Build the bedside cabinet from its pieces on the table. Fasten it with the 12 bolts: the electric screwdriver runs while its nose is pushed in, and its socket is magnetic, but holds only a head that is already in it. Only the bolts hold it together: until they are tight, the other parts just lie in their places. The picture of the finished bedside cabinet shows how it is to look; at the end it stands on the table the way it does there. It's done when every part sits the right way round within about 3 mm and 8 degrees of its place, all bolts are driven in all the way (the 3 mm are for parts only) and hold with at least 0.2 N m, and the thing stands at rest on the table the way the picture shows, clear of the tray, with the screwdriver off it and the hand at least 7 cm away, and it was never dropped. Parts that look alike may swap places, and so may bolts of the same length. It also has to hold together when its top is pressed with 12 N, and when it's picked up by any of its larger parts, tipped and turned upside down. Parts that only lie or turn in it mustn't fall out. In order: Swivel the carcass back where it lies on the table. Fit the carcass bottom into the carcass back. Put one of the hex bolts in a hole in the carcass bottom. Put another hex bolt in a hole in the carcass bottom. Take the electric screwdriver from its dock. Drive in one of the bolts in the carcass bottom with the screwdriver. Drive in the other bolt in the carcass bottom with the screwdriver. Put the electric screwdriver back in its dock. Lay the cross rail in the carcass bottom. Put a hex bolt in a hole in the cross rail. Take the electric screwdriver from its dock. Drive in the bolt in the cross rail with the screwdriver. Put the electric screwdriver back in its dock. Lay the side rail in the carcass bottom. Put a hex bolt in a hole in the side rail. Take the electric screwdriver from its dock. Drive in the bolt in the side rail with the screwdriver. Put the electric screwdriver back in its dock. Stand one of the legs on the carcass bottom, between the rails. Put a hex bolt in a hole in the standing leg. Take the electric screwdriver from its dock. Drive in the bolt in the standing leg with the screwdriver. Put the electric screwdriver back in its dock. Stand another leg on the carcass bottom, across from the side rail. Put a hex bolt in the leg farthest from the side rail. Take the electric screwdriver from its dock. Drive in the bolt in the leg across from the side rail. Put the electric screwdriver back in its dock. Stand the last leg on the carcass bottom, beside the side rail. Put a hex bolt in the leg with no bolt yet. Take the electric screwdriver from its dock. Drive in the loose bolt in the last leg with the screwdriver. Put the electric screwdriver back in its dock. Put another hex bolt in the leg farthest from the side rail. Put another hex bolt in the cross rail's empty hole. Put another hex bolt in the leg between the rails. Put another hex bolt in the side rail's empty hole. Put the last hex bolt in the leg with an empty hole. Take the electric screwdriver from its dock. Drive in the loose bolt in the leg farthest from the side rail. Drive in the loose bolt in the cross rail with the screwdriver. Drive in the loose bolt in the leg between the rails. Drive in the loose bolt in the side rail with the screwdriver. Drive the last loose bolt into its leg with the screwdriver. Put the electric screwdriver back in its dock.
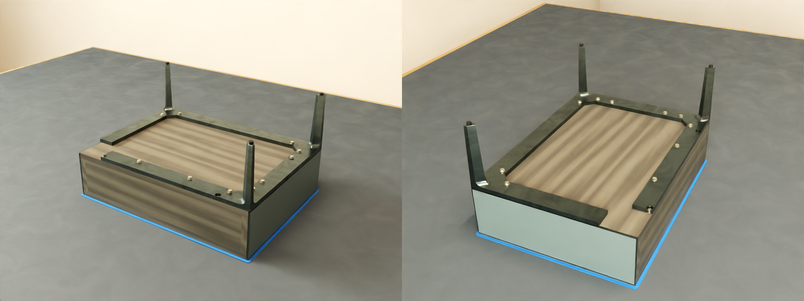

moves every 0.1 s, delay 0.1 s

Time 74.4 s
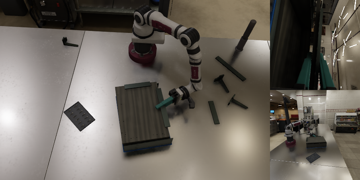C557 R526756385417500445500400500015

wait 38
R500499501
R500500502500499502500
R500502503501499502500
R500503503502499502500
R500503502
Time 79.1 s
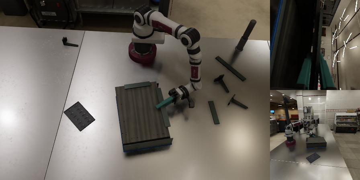C557 R526758386417501444501400498015

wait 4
R500499499
R500499496
R500499496
R500499497
R500499498
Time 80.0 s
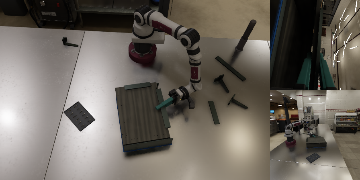C557 R526758385417501444501400498015

R500499498
R500498498
R501498497500499502500
R500499500499500502500
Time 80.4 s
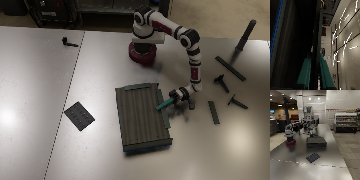C557 R526758385417501444501400497015

R500499500499499501500
hold
hold
hold
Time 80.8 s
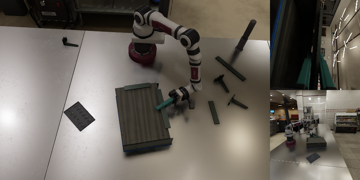C557 R526758385417501444500400498015

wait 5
R501499500
R501499500499499502500
R501500500498499502500
R501500499498499501500
R500501499498499501500
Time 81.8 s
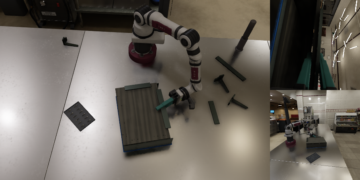C557 R526758385417500444500400499015

R500501499
R500501500499498501500
R500501500
R500502500500499500500
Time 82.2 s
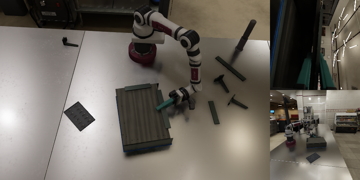C557 R526759385418500443500400500015

R500502501
hold
R500500500499499500500
hold
hold
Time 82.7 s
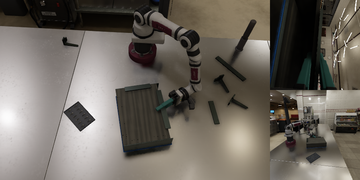C557 R526760385418501443499400500015

hold
hold
hold
R500500500500500499514
R500500500500500499513
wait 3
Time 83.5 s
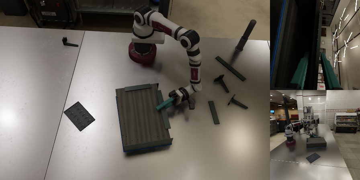C557 R526760385418501443499400500028

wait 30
R499500500500500500472
hold
R500500500
hold
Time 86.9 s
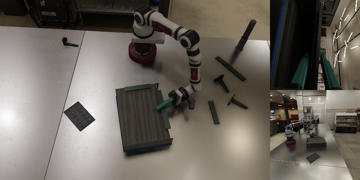C557 R526760385418501443499400500026

hold
hold
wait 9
R500498500
R500497500
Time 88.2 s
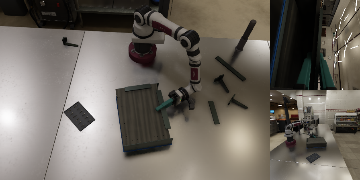C557 R526760385418501443499400500015

R500496500
R500495501
R500493501
R500491501499501502500
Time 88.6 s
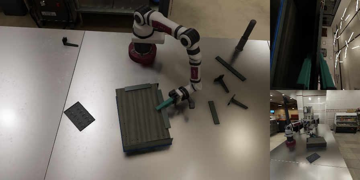C557 R526758385418503443497400500015

R500491501499501503500
R499493502
R499495501500501503500
R500496500500501503500
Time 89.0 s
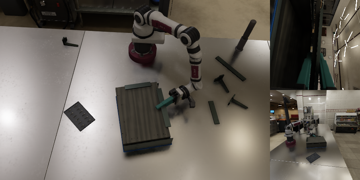C557 R526756385417502444498400500015

hold
R500499500499500502500
hold
R499499500499500502500
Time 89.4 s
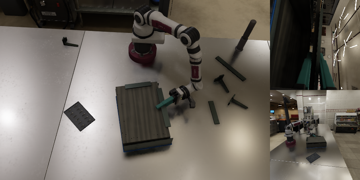C557 R526755385417501444499400500015

hold
hold
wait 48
R500499501500499502500
R500501502
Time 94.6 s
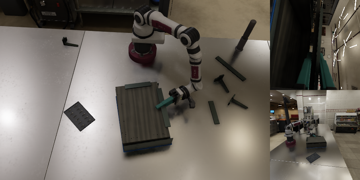C557 R526755385417500444500400500015

R500502502501499502500
R500503502502499502500
R501503501
hold
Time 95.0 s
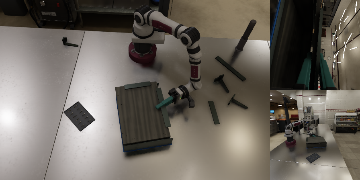C557 R526757386418501442500400497015

R500500500
hold
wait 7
R500499498
R500498496
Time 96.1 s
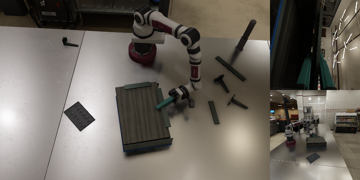C557 R526757386418501443500400497015

R500498496
R500499497
R501500497
R501500496
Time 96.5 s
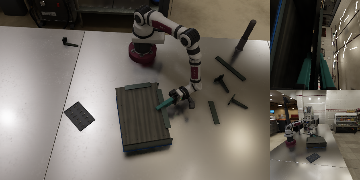C557 R526757385418501443500400498015

R500499500
hold
hold
hold
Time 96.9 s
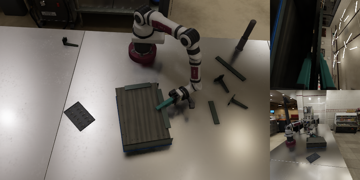C557 R526758385418501443500400497015

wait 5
R500499500499499501500
R500500500
R500501500498499501500
R501501500
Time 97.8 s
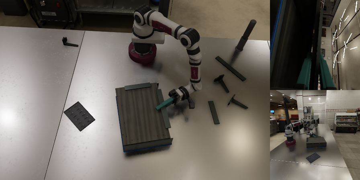C557 R526758385418501443500400499015

R501501500
R501501500498499501500
R500501501
R500501501498499500500
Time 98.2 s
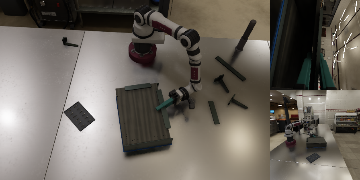C557 R526759385418501443499400499015

R499501501499499500500
R499502501
hold
R499501501499499500500
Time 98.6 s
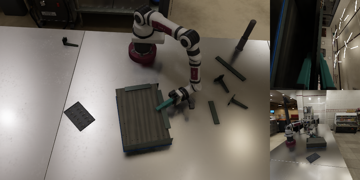C557 R526760385418501443499400500015

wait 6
R499501501500500498515
R499501501500500498513
R500501500
hold
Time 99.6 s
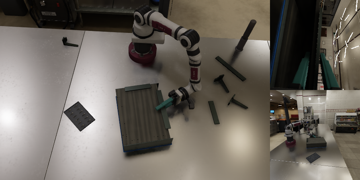C557 R526760385418502443498400500029

hold
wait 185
R501500501
R504500503
R509500506
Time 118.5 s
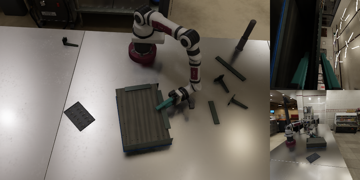C557 R527760385418502443497400500028

R515499510
R518498513
R519495515499501499500
R516489514498503498500
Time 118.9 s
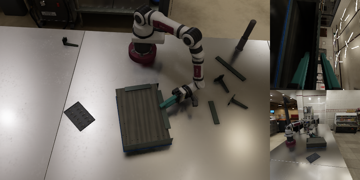C557 R533759390418502442497400500028

R508480510496505496500
R497471505495508494500
R487462501493511492500
R479457500491512491500
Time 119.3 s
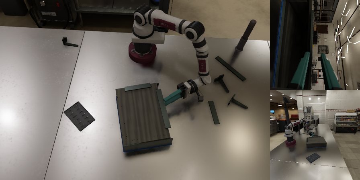C557 R535750393414506449490401506029

R476457500490513490500
R476459499490514491500
R478462498490514491500
R479465498489514492500
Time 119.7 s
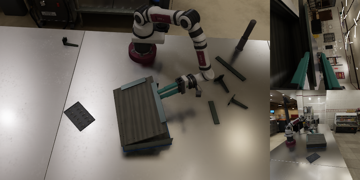C557 R525733393407513465478405522029

R480468499489514492500
R481471500489514493500
R481475501489514493500
R481478501489514493500
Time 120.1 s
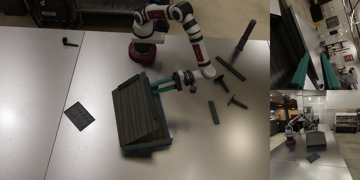C557 R518721393404520480473412539028

R482480501489514494500
R483481500489514494500
R483484500489514494500
R483486500488514494500
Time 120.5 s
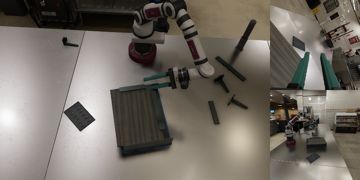C557 R509711393405530497475424560028

R483488500488514495500
R484490501489514495500
R484492501489514496500
R485494501489514496485
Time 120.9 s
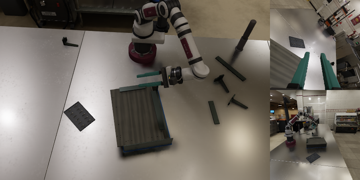C557 R502707393408539511483437576028

R485495501488515496500
R485496501488515496500
R485497501489514496500
R486498500489514497500
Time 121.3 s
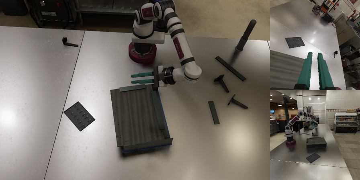C557 R497705394414546522495450586013

R486499499489515497500
R487500500489515497500
R487501500489515498500
R487502499489515498500
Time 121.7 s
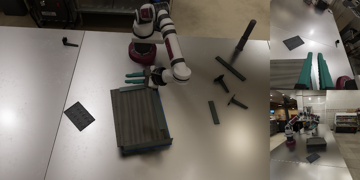C557 R490704394424556533515466593013

R487502499489515498500
R487502499489516498500
R486502498489516498500
R486502497489515499500
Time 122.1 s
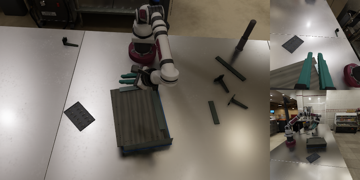C557 R485705393434564540536480591013

R486502498489515499500
R486503498490516499500
R487503497490516499500
R487504496490516499500
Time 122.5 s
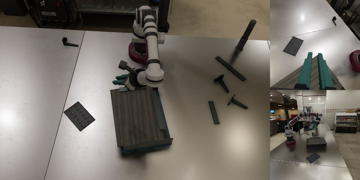C557 R479706392445571544556492583013

R487505496490516499500
R486505496490516500500
R485505496490516500500
R484507496490516500500
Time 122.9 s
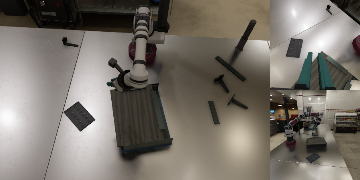C557 R473708391456578544574503568013

R485508495490516500500
R485508495490516500500
R486509495491517500500
R485511496491517499500
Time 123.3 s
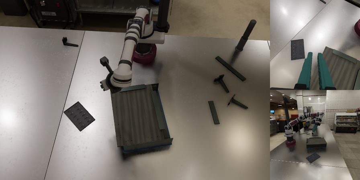C557 R467712389467585542588511547013

R484512496491517500500
R483513496491516500500
R482514496491516500500
R482515495490517500500
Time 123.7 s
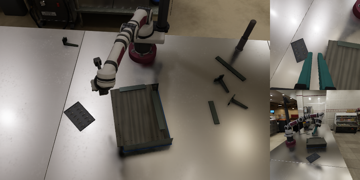C557 R460717388478590538596514522013

R482516495490517500500
R481518495491517500500
R480519495491517500500
R479521495491517500500
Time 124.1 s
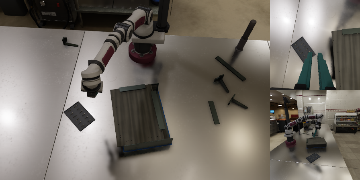C557 R452724386486594530599515496013

R480522496491517500500
R480524497491517500500
R479526497491517500500
R477528497492517500500
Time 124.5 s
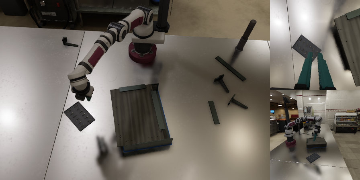C557 R444734385493598521594513469013

R476529497492517500500
R476530497491517500500
R476533497491517500500
R477533497492516500500
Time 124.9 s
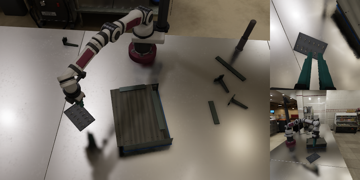C557 R436745384498599512585508448013

R479530498493515500500
R483524499494512501500
R488518500495508501500
R492511500497505500500
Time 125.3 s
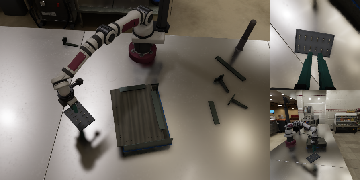C557 R427758383500600503572502431013

R496505500
hold
hold
hold
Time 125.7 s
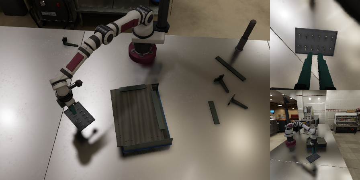C557 R425761383500600500569500427013

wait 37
R502503500499501502500
R506507500499502504500
R513512501497503506500
R520516503495505508500
